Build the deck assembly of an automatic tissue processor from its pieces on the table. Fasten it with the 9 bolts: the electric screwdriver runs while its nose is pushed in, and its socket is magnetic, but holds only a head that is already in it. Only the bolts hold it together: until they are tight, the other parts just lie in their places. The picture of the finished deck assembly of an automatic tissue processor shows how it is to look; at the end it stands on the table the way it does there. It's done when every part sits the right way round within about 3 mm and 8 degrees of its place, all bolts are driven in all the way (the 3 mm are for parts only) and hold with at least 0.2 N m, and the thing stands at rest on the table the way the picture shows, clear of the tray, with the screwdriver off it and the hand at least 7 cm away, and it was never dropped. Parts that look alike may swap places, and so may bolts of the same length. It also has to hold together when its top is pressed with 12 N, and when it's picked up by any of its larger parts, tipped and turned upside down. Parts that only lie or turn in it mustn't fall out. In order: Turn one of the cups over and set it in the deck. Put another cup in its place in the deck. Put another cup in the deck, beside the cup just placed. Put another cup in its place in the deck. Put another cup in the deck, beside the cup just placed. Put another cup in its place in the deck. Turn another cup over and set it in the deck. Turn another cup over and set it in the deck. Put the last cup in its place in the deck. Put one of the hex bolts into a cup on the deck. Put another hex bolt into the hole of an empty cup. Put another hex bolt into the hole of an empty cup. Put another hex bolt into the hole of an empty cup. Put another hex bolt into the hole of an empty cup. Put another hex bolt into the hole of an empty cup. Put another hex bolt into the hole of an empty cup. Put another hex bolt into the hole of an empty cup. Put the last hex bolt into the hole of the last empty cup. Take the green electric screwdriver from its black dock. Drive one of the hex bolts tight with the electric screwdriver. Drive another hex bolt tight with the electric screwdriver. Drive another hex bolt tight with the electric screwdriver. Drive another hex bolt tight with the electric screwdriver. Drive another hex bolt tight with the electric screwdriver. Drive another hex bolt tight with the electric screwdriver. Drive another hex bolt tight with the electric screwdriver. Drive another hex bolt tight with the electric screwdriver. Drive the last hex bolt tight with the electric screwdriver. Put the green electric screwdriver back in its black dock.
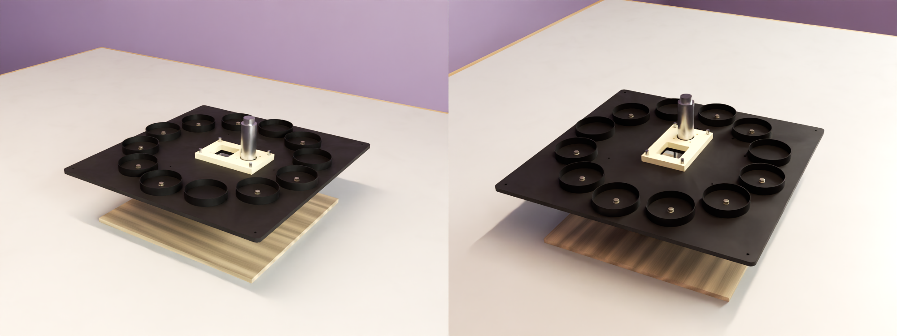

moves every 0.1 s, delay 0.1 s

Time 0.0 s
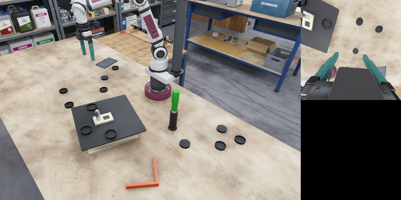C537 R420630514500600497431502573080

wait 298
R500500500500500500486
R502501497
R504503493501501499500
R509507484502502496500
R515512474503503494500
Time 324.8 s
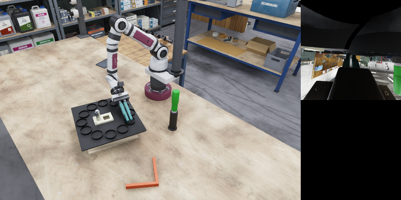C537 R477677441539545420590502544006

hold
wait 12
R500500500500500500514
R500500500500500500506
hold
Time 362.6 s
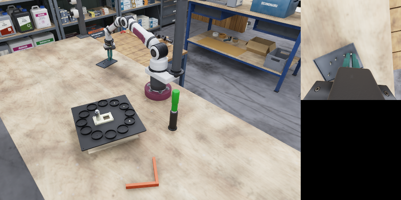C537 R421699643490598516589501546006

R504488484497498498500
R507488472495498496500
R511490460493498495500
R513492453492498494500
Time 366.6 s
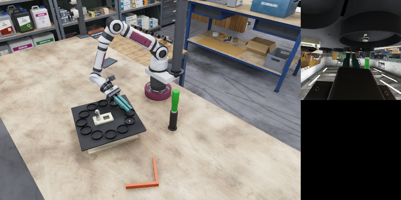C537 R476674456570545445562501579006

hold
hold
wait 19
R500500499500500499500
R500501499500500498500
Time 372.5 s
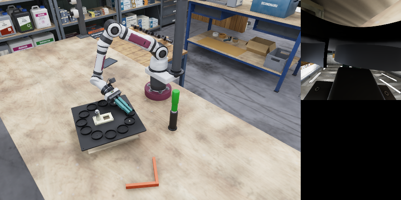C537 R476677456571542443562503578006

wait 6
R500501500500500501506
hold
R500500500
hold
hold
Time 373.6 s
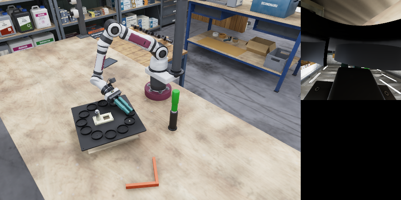C537 R476677456570542443562503578012

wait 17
R500499500
R500497500
R500492501
R498487505501500500508
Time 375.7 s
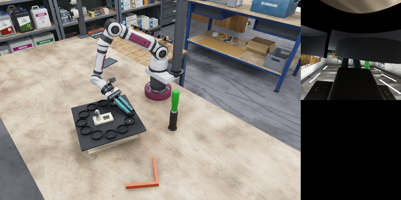C537 R476676456570542443562503578012

R494485516503501502500
R489487528505502503500
R484491539507503505500
R482496546508503506500
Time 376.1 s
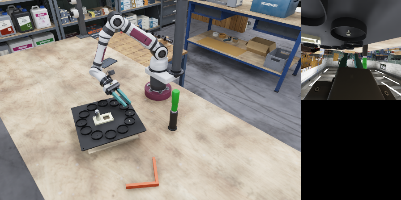C537 R473670465567548443564501577020

R483501550509502506500
R483504550509502506500
R483505549510503506500
R483506549510503507500
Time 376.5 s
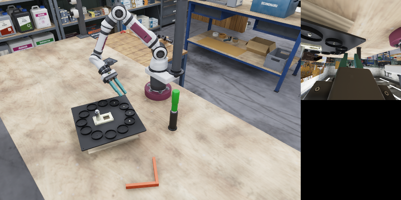C537 R465670486559561446568499573020

R484508550510502507500
R484508550510502506500
R484508551510502506500
R483508551510503507500
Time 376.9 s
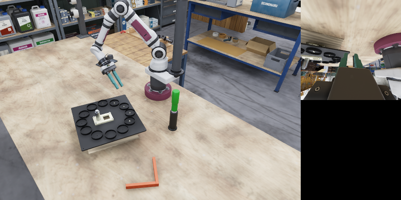C537 R457673508550573452572496569020

R482509552510503507500
R482509552510502507500
R481509551510502507500
R481509550510503507500
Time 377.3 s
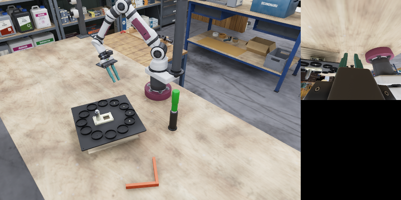C537 R450676530539583460576495565020

R481509551510503507500
R481509552510503507500
R482508552511503507500
R483507552511503507500
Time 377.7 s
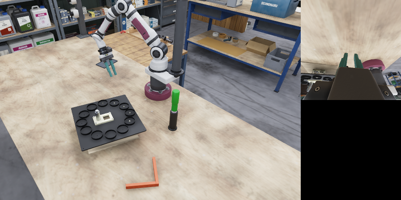C537 R441680552529591469580495560020

R483507552510503507500
R483508551510503507500
R483508549510503507500
R481507549510504507500
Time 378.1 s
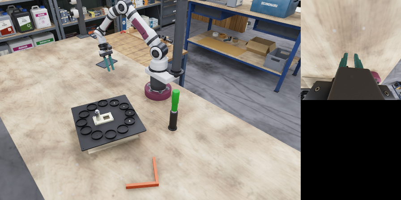C537 R435683571520596479583495556020

R480508551510504507500
R480508551510503507500
R481508552511503507500
R481507552511503508500
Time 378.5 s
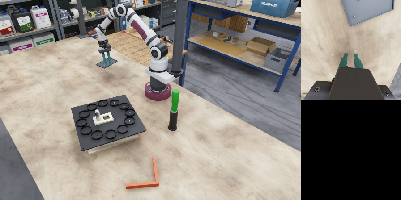C537 R426686595509599493586496550020

R480508553510503508500
R480509553510503508500
R480509552510504507500
R481509548510504507500
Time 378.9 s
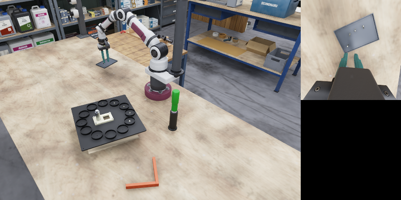C537 R417689617498600506589499545020

R484510539508502506500
R489511529506501505500
R494510516504501503500
R498508507
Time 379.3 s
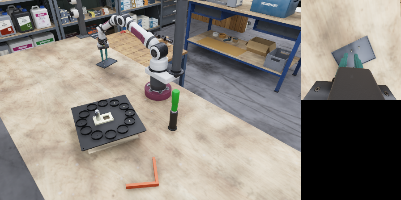C537 R412693631492599514591501542020

hold
R499501501501500501500
hold
hold
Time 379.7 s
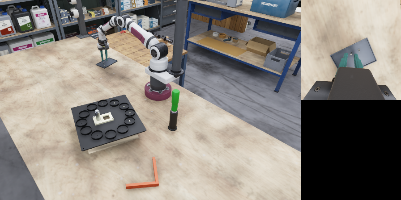C537 R411695633491598516591502542020

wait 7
R500501500500501500494
R500503501500503500500
R500505502500505500500
R500506502500505500497
